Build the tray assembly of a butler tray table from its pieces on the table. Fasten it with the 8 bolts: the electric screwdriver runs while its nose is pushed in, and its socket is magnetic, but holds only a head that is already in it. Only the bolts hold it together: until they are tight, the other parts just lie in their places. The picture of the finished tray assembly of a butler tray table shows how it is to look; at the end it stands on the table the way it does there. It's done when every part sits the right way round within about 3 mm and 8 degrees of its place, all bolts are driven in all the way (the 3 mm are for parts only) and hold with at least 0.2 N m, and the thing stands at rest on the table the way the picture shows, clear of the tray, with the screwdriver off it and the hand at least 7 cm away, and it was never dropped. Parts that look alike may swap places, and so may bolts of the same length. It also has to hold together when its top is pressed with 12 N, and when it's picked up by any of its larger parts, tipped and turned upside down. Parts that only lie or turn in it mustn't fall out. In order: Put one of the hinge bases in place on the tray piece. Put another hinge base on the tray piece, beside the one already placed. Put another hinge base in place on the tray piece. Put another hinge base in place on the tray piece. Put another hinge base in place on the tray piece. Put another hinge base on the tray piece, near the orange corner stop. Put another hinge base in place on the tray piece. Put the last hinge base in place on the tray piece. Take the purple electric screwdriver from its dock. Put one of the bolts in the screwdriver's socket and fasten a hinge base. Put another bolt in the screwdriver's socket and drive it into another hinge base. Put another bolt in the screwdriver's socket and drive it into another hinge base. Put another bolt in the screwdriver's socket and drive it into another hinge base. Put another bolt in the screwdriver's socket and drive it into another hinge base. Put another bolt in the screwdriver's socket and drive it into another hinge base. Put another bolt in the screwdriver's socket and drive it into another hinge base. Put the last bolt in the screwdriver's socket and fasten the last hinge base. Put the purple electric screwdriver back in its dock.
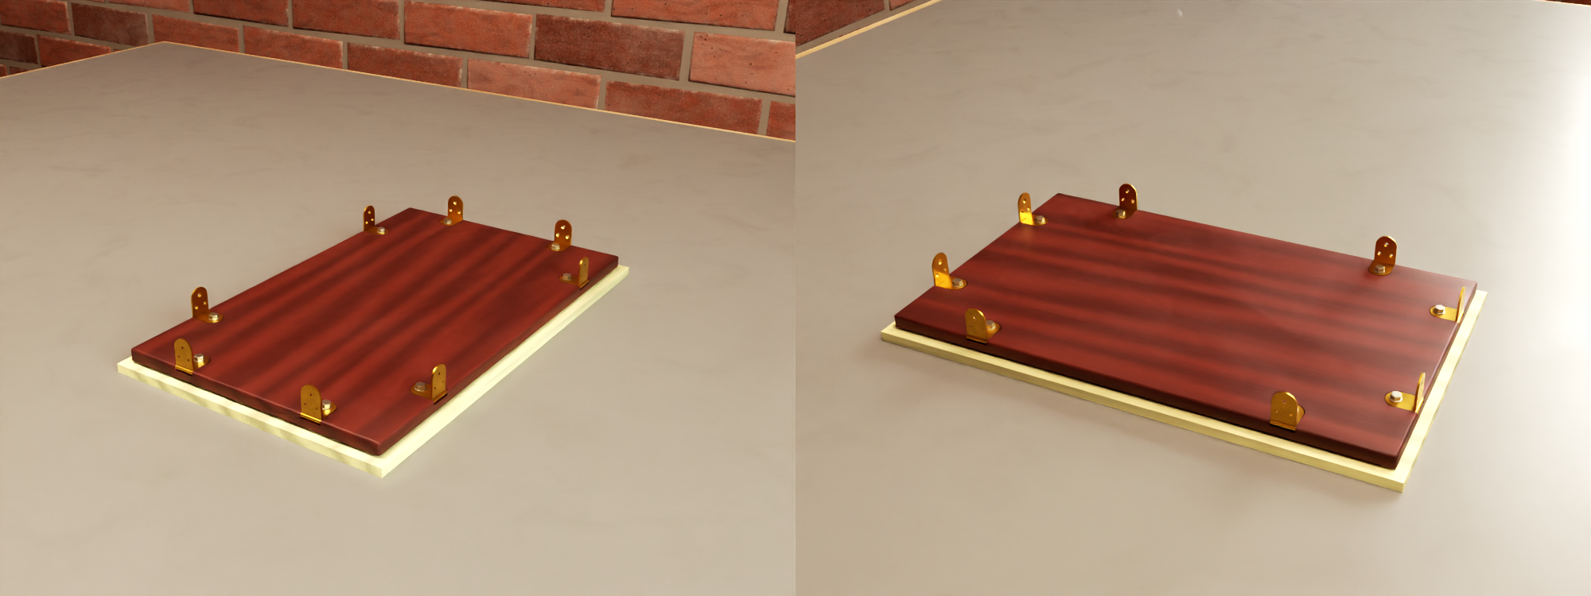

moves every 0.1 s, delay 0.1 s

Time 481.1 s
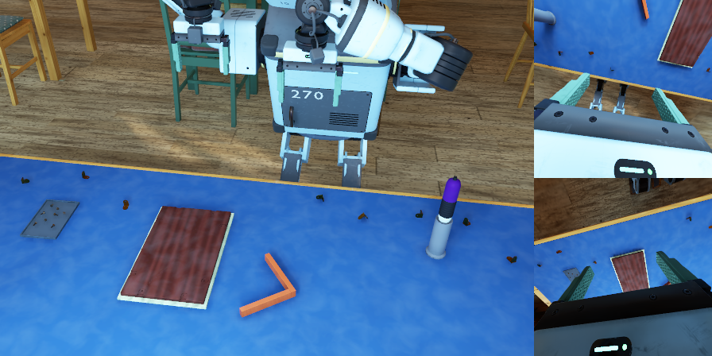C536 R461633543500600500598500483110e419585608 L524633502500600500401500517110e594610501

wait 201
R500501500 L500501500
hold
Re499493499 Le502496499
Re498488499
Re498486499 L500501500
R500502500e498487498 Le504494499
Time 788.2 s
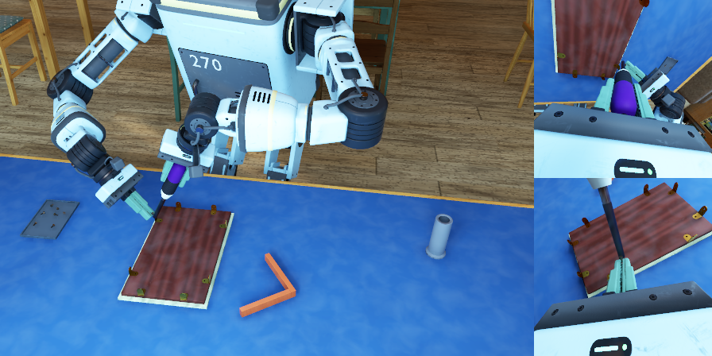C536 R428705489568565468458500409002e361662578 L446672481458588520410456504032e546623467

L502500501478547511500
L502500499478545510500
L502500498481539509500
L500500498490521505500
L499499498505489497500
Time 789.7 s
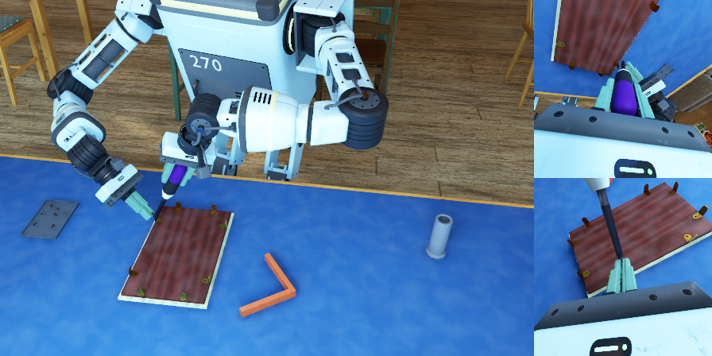C536 R428705489568565468458500409002e360662578 L446672482458588521409460486032e547623467

L500500500477548511500
L500499500477547511500
L500499501481539509500
L500499500490522505500
L500499500497507501500
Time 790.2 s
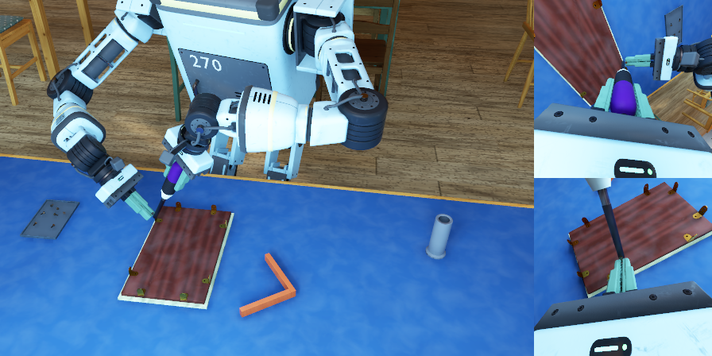C536 R428705489568565468458500409002e360662578 L446672481458589520443457570032e546624467

hold
hold
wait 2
L501498500
hold
hold
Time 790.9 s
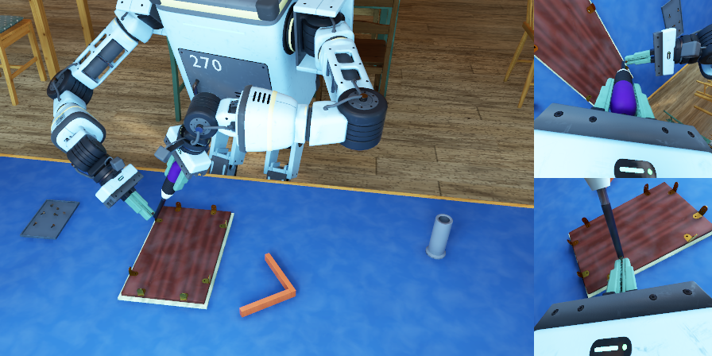C536 R428705489568565468458500409002e360662578 L447672481459589520447459574032e546624467

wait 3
L501499500
L502497499
L502494499501496500500
L503492498507486497500e504493499
L504491498512476495500
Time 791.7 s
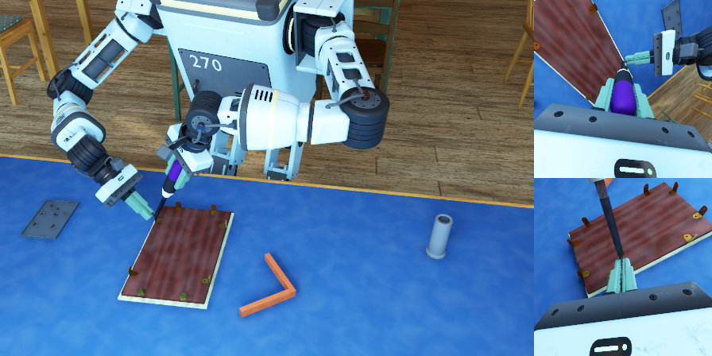C536 R428705489568565468458500409002e360662578 L447671481458589520443458571032e547623467

L504492498513474494500
L503493499511477495500
L502496499506486497500
hold
hold
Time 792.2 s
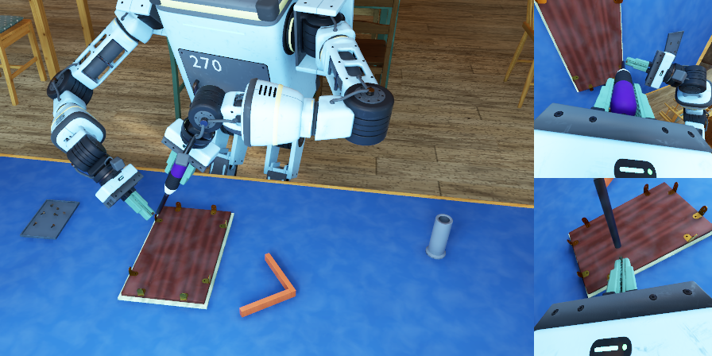C536 R428705489568565468458500409002e360662578 L449668480459589520419454537032e549621467

hold
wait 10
L498502501
L496506502
L495507503
L496506503
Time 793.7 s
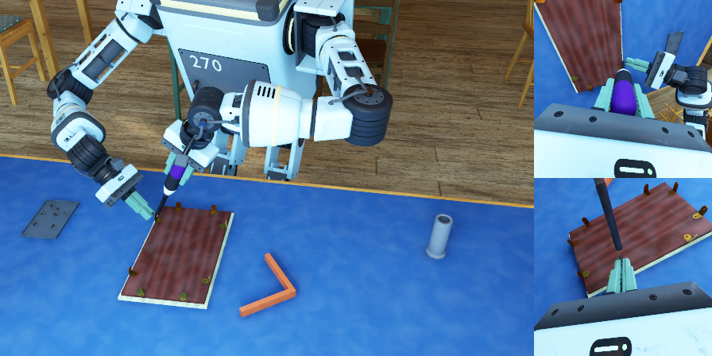C536 R428705489568566468458500409002e360662578 L448669481459589520420454538032e548622467

L497505502506489498500
L498503501514473494500e499500500
L499501500518462492500
L499500500519459492500
L499500501509482497500
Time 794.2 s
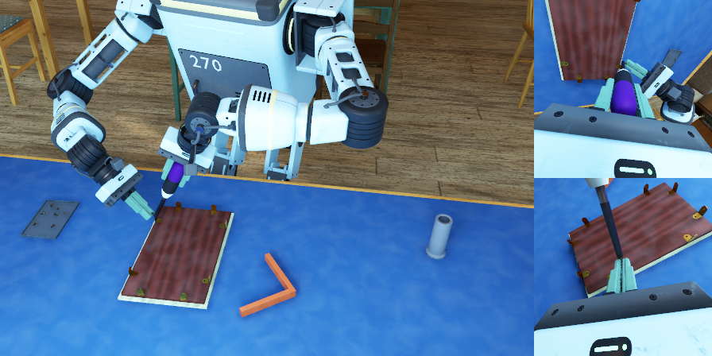C536 R428705489568565468458500409002e360662578 L446672481458588521410457500032e547623467

L499499501492518504500
L499498502481540509500e498497499
L501499502478547511500
L501499500477547512500
L501500499477547512500e501499500
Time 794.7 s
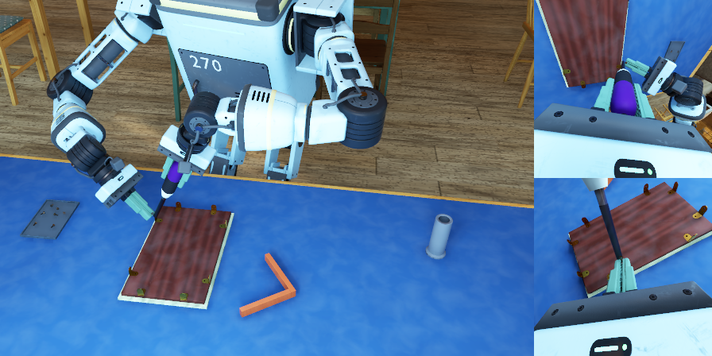C536 R428705489568565468458500409002e360662578 L446672482459589521417454532032e546623466

L500500498480541510500
L499499498484534508500
L498499499495510502500
L499500501511478495500
L500500501520458492500e501499501
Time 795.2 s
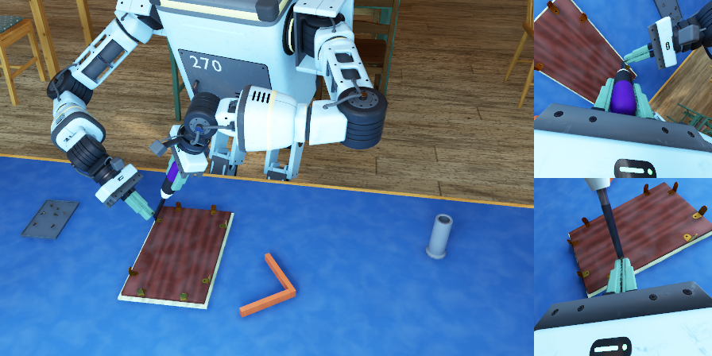C536 R428705489568565468458500409002e360662578 L446672481459589520461463584032e546623466

L500500501523453491500
L500498500523453490500
L500499500523453490500
L500498500517465493500
L500499500508484497500
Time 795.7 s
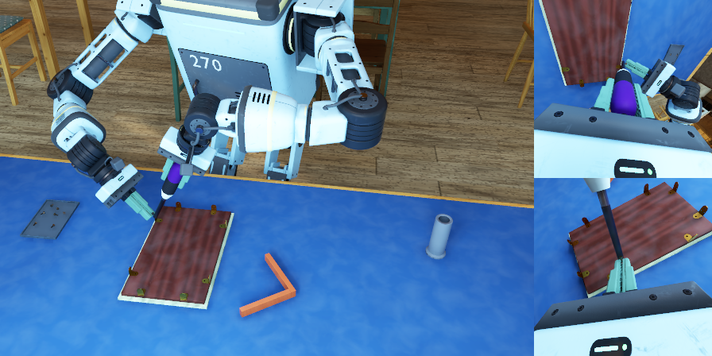C536 R428705489568565468458500409002e360662578 L446672482458588521411456508032e546624467

L500499500502496500500
hold
hold
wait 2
L500498500
hold
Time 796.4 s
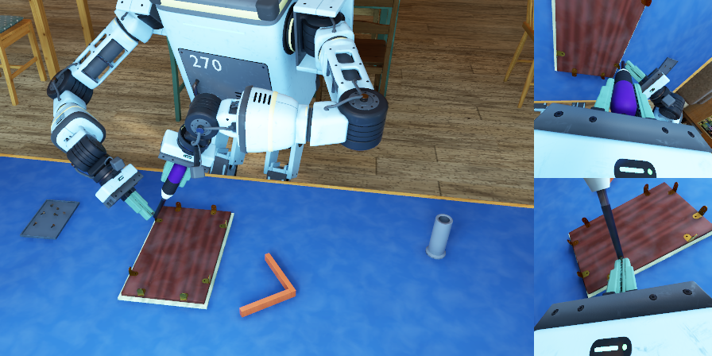C536 R428705489568565468458500409002e360662578 L446672482458588521409458492032e547624467

hold
L500499500
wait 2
L500499500502495499500e500496499
L499500499508483497500
L498500499507485497500
L499499500495512503500
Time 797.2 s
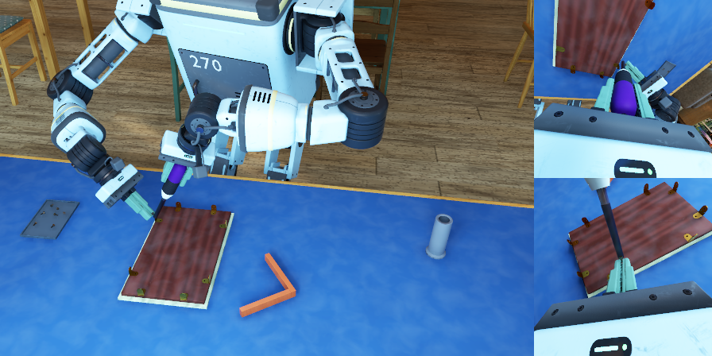C536 R428705489568566468458500409002e360662578 L446672481458588521410462480032e547623467

L500499502483537509500
L501499503478546511500e500498500
L501499502477547511500
L502499501477547511500
L502501500479545511500
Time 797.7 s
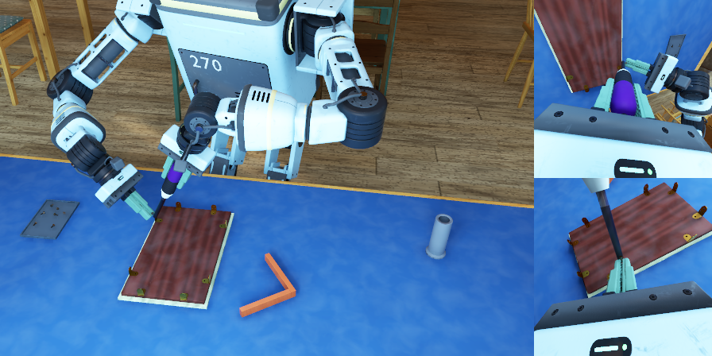C536 R428705489568565468458500409002e360662578 L446672482459589520422454542032e546623467

L501500497482538509500e501498500
L500500496490520504500
L499498498505489497500
L498499500518464492500
L498498501522454490500
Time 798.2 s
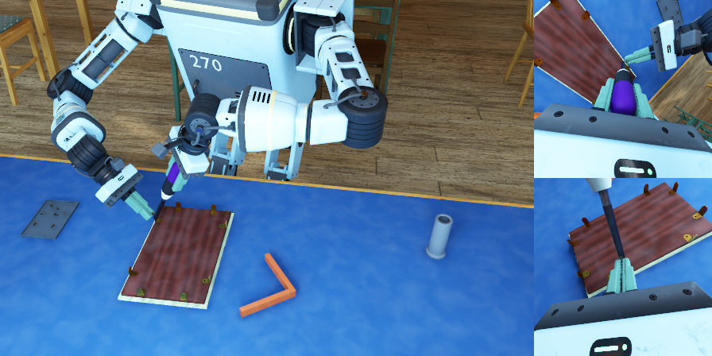C536 R428705489568565468458500409002e360662578 L446672481459589520452460578032e546623467

L499498502523453490500e499498499
L500498502523453490500
L501499502522455491500
L500499501519461493500
L500500500511479496500
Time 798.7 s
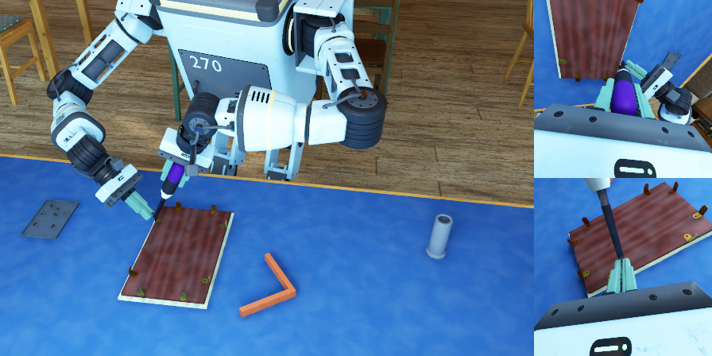C536 R428705489568565468458500409002e360662578 L446672482458588521409458496032e546623466

L500500500495511503500
L500499500482537509500e499497500
L500499500477546511500
L500499499477547511500
L500500500478547511500
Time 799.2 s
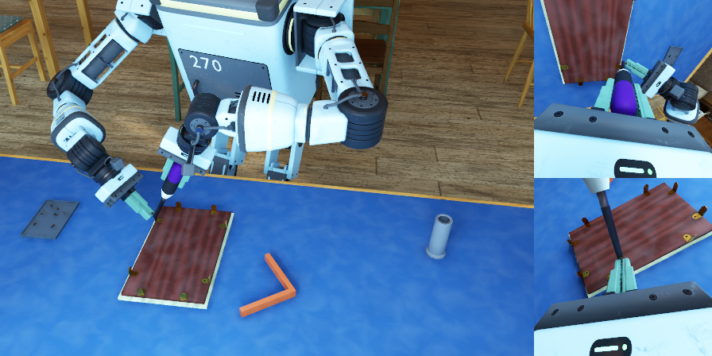C536 R428705489568565468458500409002e360662578 L446672482458588521414454524032e546623467

L500499500481540509500e499498500
L500499500489522506500
hold
hold
hold
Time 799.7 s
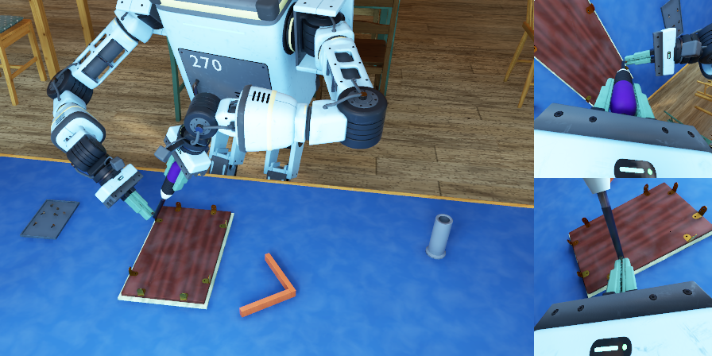C536 R428705489568565468458500409002e360662578 L446673482459589520448459575032e546623467

hold
hold
L500498500
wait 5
L500498500
L501496500501500500500
L502494499502496500500
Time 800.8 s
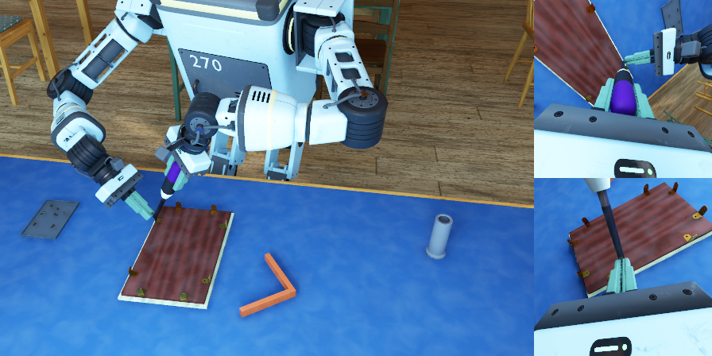C536 R428705489568565468458500409002e360662578 L446672482459589520447459574032e546623467

L503492499507486497500
L504490498512476495500
L504491498513473495500
L503494499511477495500
L501497500507487497500
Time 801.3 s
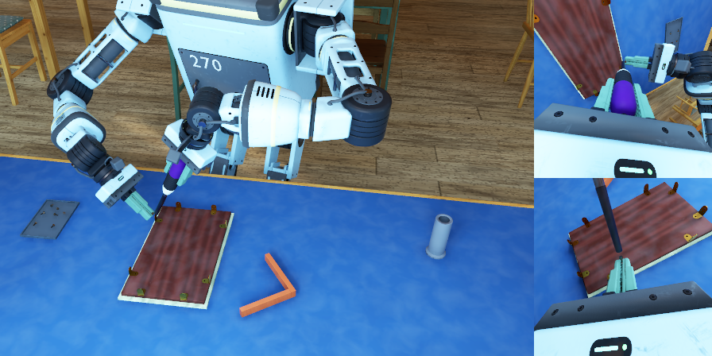C536 R428705489568565468458500409002e360662578 L448668481458588520426454549032e548622467

L500499500502496499500e499496499
hold
hold
hold
hold
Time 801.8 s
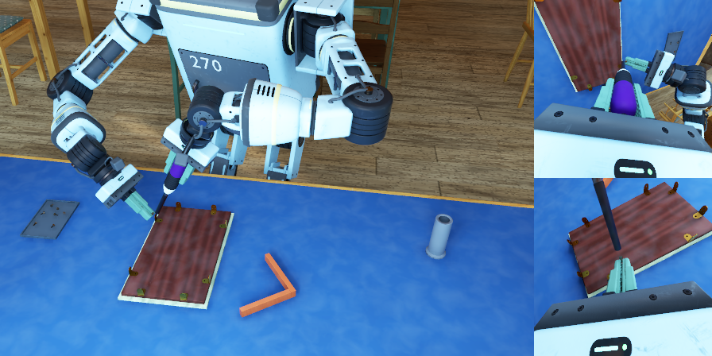C536 R428705489568566468458500409002e360662578 L448668481458589521420454537032e548621466

L500499500
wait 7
L499502501
L496506502
L495507502
L496505502
L498504501506488497500
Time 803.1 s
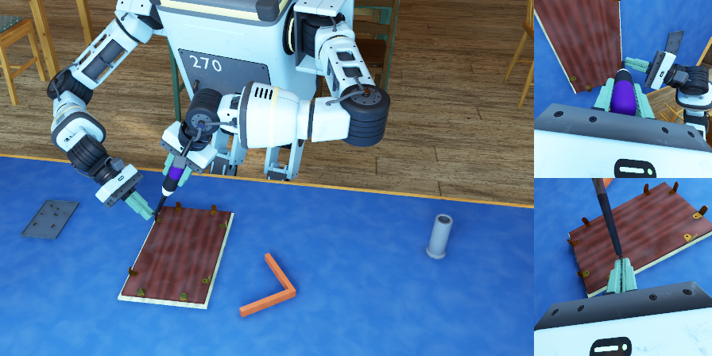C536 R428705489568566468458500409002e360662578 L447670481458589521420454538032e547622466

L498504501514471494500
L498504500519461492500
L499503499519460491500e499499500
L499502500508484496500
R502496499 L499501502490519504500
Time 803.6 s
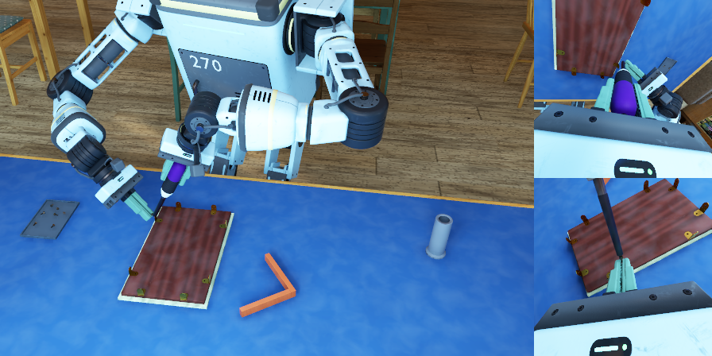C536 R428706490568566468458500409001e360662578 L446671481458588521410461484032e546622466

L499502503480541509500
L500502503478547511500
L501503502478548511500e500500500
L501503501478548510500
L500503501481543509500
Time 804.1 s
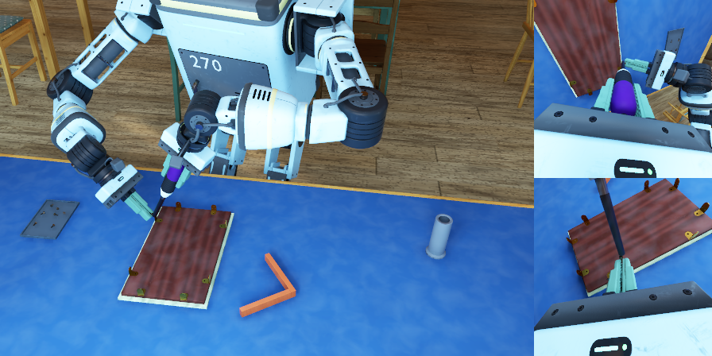C536 R428706490568566469458500409002e360662578 L446671481458589519427454551032e546622466

L499502501485534507500
L499502502498507501500
L500502503513476494500e498499500
L500503504522459490500
L500502503524454490500
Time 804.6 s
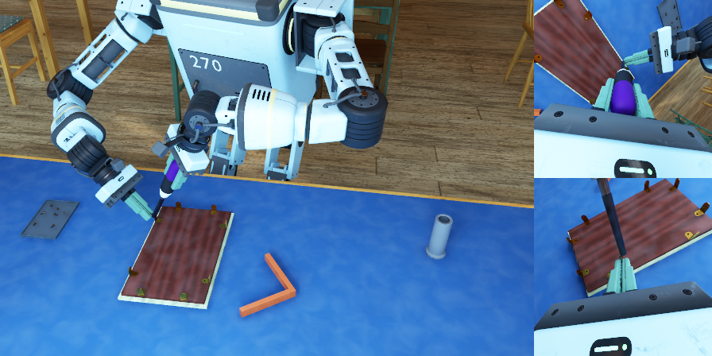C536 R428706490568566469458500409002e360662578 L446671481458589519447459574032e546622466

L500503503524453489500e500501500
L500502502524453489500
L499502502517466492500
L500503501508485497500
hold
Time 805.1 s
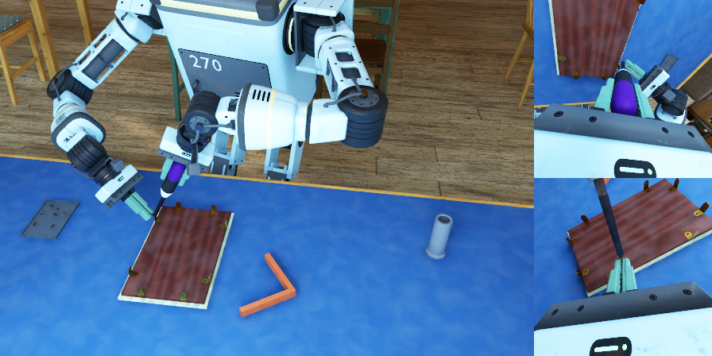C536 R428706490568566468458500409002e360662578 L446671482458588521409458496032e546622466

hold
hold
L499502501501498499500
L499501501506487497500
L499500500509481496500
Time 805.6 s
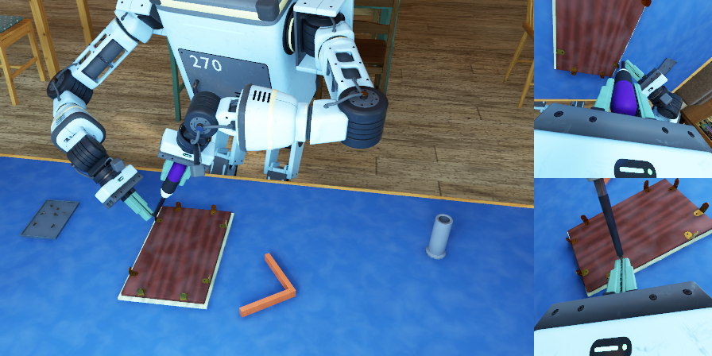C536 R428706490568566468458500409002e360662578 L446671481458588521409460488032e546623467

L499500501499503501500e499498500
L498500502485530507500
L499501503478545511500
L500502504478548511500
L502503503478548511500e501501500
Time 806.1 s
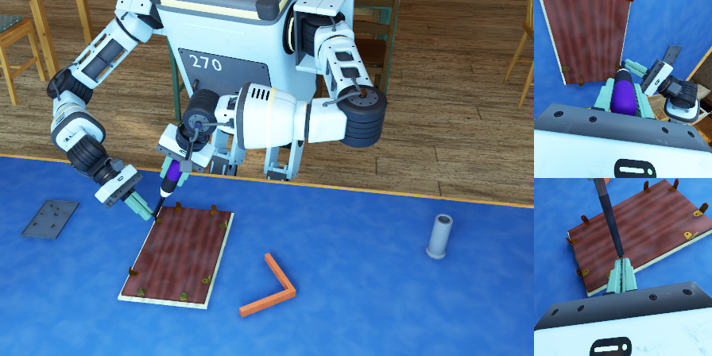C536 R428706490568566468458500409002e360662578 L446671482459589520415454527032e546622466

L502503502478547511500
L502503500481542509500
L501502499486530506500
L498502499501500500500e498499500
L497501500515470493500
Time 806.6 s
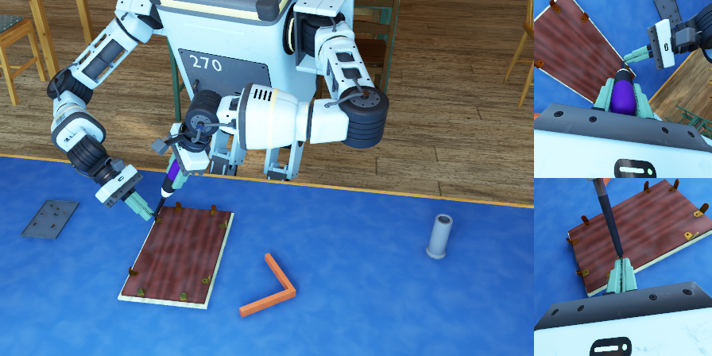C536 R428706490568566468458500409002e360662578 L447671481458589520461463584032e547623467

L497500501522455490500
L498501502522453490500
L499501502522452491500e501500500
L500501501522453491500
L500501501520459492500
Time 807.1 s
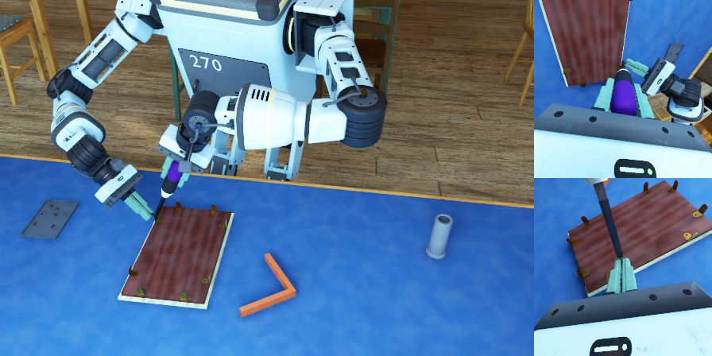C536 R428705489568566468458500409002e360662578 L446671482459589520411456510032e546622466

L499500500515471495500
L499500501500500501500
L500500501485530508500e500498499
L500500501478545511500
L499500500477549511500
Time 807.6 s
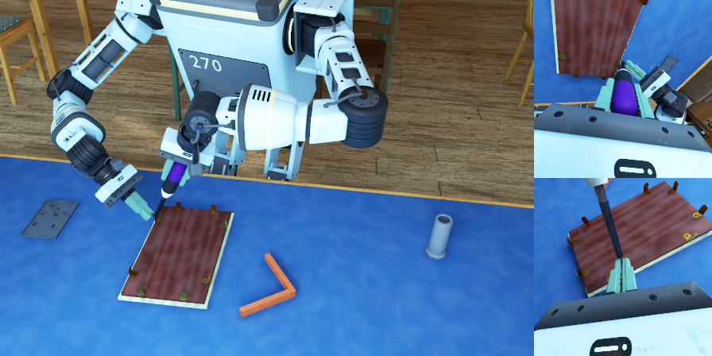C536 R428706489568566468458500409002e360662578 L446672482458589520410456507032e546622466

L499500500477549511500e498499501
L499501501479545511500
L499500502487528507500
L499501502496511503500
hold
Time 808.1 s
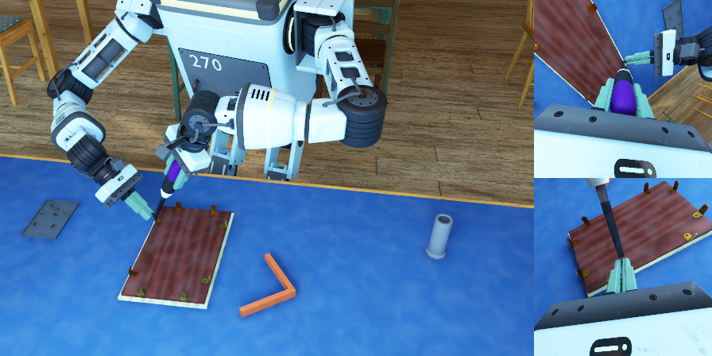C536 R428705490568566468458500409002e360662578 L446672482459589519446460574032e546622467

hold
hold
L500499502
L501497501501499501500
L502494499504494500500
L503491498509483497500
